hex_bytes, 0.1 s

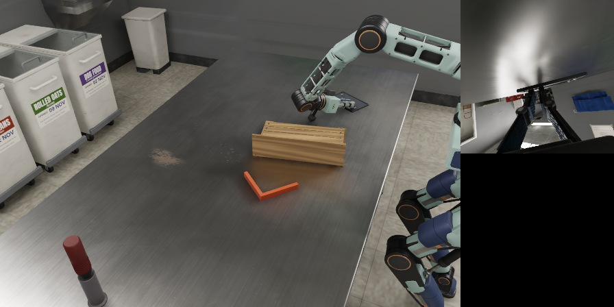R 434 836 1438, 76 39 52, -56 0 83, 11. Base. Camera 859, -4 59 80, 100 6 0

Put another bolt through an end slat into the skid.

8088027FD800800800EB7800800800
